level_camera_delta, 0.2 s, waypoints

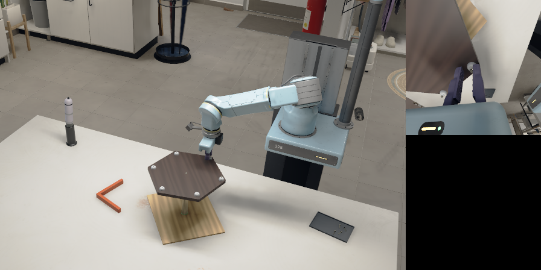R 84 1047 1443, 0 100 -1, 32 1 95, 18. Base. Camera 1266, 3 56 83, 100 -6 0

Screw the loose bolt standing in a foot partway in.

R502499502500498500500 B500501500
